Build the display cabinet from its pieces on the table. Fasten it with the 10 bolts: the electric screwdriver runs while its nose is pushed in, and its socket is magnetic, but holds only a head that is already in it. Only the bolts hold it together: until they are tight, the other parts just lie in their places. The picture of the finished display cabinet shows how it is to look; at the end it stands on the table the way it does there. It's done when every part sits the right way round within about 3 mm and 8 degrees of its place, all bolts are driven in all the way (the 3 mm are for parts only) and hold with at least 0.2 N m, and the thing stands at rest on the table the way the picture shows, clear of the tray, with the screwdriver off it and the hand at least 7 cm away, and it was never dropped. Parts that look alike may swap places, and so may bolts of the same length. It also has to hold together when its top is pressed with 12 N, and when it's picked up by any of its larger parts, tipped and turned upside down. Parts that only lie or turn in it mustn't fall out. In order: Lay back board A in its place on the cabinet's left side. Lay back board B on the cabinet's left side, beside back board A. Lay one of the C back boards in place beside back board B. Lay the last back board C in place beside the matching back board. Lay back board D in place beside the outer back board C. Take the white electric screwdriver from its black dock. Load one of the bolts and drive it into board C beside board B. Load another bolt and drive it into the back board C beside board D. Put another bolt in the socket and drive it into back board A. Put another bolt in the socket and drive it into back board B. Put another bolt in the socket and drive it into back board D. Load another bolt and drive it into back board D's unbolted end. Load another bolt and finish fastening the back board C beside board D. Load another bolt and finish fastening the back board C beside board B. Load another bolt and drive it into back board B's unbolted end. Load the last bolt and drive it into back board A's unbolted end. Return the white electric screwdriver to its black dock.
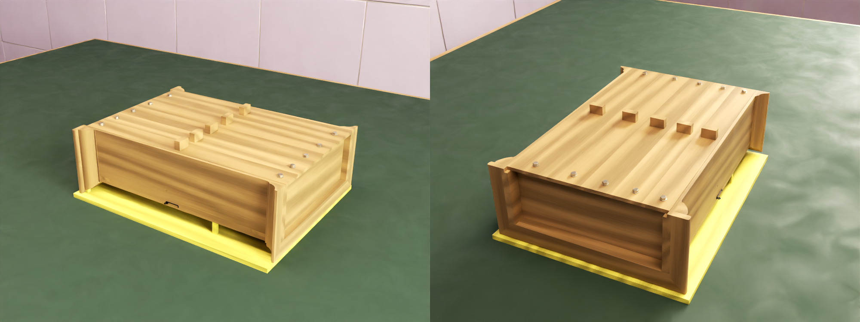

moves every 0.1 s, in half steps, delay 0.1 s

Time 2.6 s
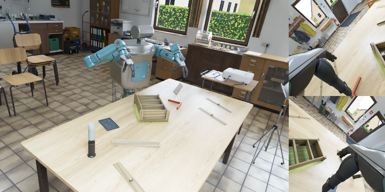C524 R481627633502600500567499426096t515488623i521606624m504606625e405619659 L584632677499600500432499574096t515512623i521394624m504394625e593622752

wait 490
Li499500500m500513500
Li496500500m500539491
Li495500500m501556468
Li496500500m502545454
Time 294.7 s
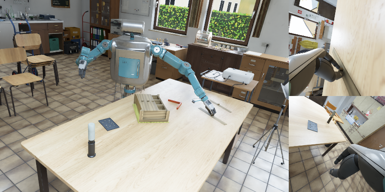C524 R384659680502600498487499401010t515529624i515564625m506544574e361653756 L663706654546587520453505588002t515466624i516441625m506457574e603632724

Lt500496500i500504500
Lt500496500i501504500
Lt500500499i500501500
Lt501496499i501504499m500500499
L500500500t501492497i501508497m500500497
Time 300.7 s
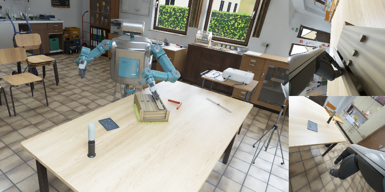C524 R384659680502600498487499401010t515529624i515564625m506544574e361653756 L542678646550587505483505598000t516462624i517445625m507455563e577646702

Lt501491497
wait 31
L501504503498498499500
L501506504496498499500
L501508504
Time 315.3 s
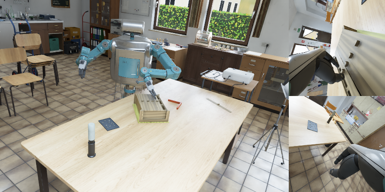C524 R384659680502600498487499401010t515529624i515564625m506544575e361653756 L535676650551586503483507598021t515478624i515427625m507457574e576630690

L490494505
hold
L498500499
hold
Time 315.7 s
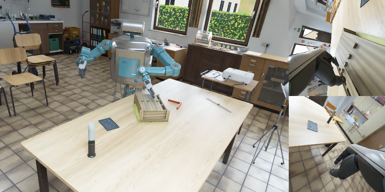C524 R384659680502600498487499401010t515529624i515564625m506544575e361653756 L533675651550586504482506598027t515482624i515424625m507457574e575627689

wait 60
L500498500t500497500i500502500
L497482497499500504500t500492500i500508500
L492468491498502512500t500488500i500512500e511480499
L484476478495504528500t500489500i500512500
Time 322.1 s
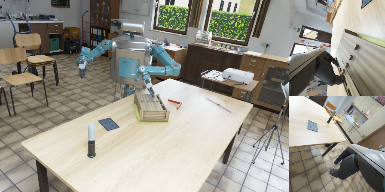C524 R384659680502600498487499401010t515529624i515564625m506544575e361653756 L532672650547588503483506598017t515476624i515431625m507457574e576625689

L478492465493504542500t500489500i501512500
L473500460492506550500t500499499i500503499
L474502458491508552500t501495498i501506498m500499499
L480500466493506542500t501491497i502510497m500500497
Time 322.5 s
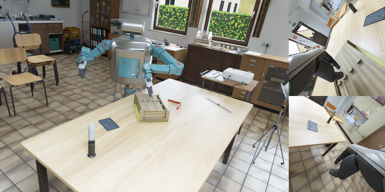C524 R384659680502600498487499401010t515529624i515564625m506544575e361653756 L525671642514599497485506599004t515468624i516441624m507457573e583625694

L484500478494504530500t501490498
L491500489496502518500m500500497
Li500502499m500500497
Lt500497499i500503499m500500497
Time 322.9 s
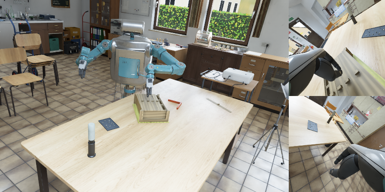C524 R384659680502600498487499401010t515529624i515564625m506544575e361653756 L522671638500600494485506599000t516460622i517448623m507457570e586626696

Lt500496499m500500497
Lm500500497
Lm500500497
Li500504499m500500497 B495502501
B484508502
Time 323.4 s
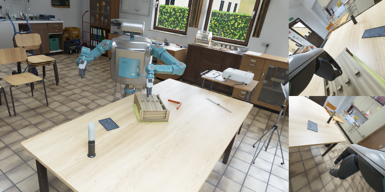C524 R384659680502600498487499401010t515529624i515564625m506544575e361653757 L523671639500600494485506599000t516460622i517448623m507456565e586626697

Lt500496499m500499498 B470514503
L503498505500500500500i501504499 B459519504
Lm500499499 B452522505
Lt499504502i499494502m499501511 B451523506
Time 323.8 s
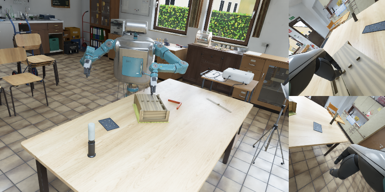C524 R396659695502600498488499401010t515529624i515564625m506544575e371653771 L534671655500600494484506599000t516460623i517448624m507455563e597626714

B455521505
B463517504
L499500497 B475512503
B489505501
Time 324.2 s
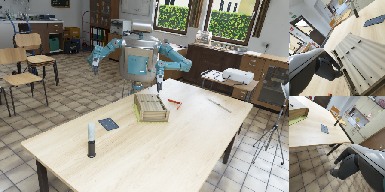C524 R407659710502600498490498401010t515529624i515564625m506544575e381653786 L546671672500600494483506598000t515464624i516443626m506457574e608626731

hold
hold
hold
hold
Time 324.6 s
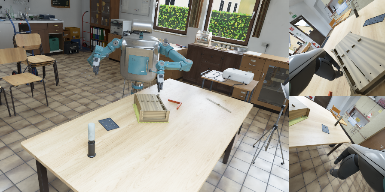C524 R407659710502600498490499401010t515529624i515564625m506544575e381653786 L546671672500600494483506598000t515464625i516443626m506457574e608626731

hold
hold
hold
hold
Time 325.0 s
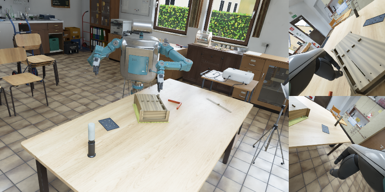C524 R407659710502600498490499401010t515529624i515564625m506544575e382653786 L546671672500600494483506598000t515464625i516443626m506457574e608626731

hold
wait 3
L500506500
L499532497
L497552497
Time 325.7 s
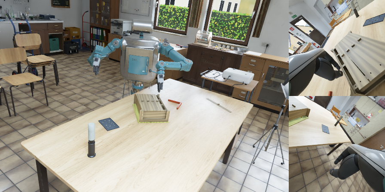C524 R407659710502600498490499401010t515529624i515564625m506544575e382653786 L546674672500600494483506598000t515464625i516442626m506457574e607627732

L498538499
hold
L500502500
hold
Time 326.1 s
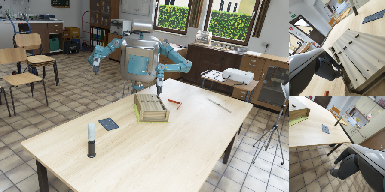C524 R407659710502600498490499401010t515529624i515564625m506544575e382653786 L546679672500600494483506598000t515464625i516442626m506457574e607629732

hold
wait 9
L500510500
L502520501
L502524501
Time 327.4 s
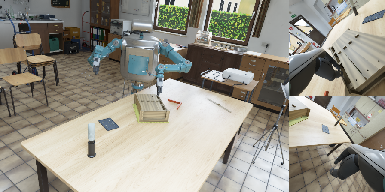C524 R407659710502600498490499401010t515529624i515564625m506544575e382653786 L546680672500600494483506598000t515464625i516442626m506457574e607630732

L502522501
L502518501
L502514501
L502514501t501500500
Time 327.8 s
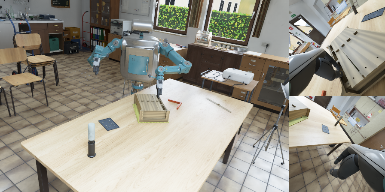C524 R407659710502600498490498401010t515529624i515564625m506544575e382653786 L546683672500600494483506598000t514463624i516442626m506457574e607631733

L501514498
L501514498t502501500
L500512500
L498514499
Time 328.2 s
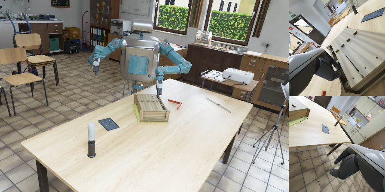C524 R407659710502600498490498401010t515529624i515564625m506544575e382653786 L546684672500600494483506598000t513464624i516442626m506457574e606632733

Lt504501501
L498512499
L496512499
Lt506501501
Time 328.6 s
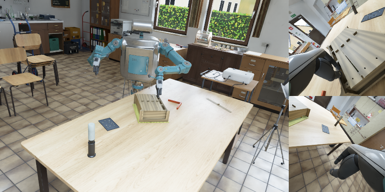C524 R407659710502600498490498401010t515529624i515564625m506544575e382653786 L545684672500600494483506598000t513463624i516442626m506457574e606632732

L496512499
L496504499t501500500
L496500501
L494500500
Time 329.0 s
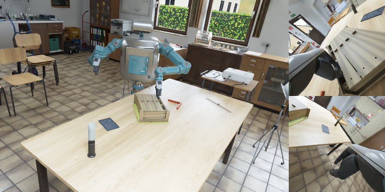C524 R407659710502600498490499401010t515529624i515564625m506544575e382653786 L545685672501600494483506598000t516464625i516442626m506457574e605633732

L492500498t500499500
hold
Li500501500
L496496501
L498490499
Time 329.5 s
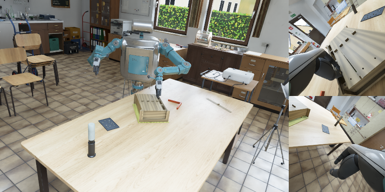C524 R407659710502600498490498401010t515529624i515564625m506544575e382653786 L545685671501600494482506598000t514464625i516442626m506457574e605633732

L501480498i500501499
L501470498
L496464499t501500499e502480492
L494464498
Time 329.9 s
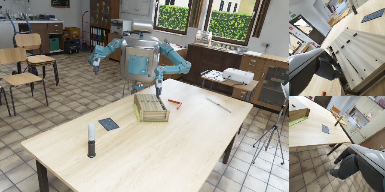C524 R407659710502600498490499401010t515529624i515564625m506544575e382653786 L544681671500600494483506598000t515463625i516443625m506457574e606630731

L496476499
L498492499t500501500
hold
hold
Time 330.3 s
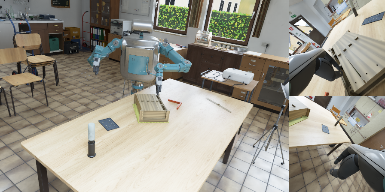C524 R407659710502600498490499401010t515529624i515564625m506544575e382653786 L544676671500600494483506598000t515464624i516443625m506457574e605629730

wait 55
L500498500
L498488499
L498478499
L508492502
L517514506
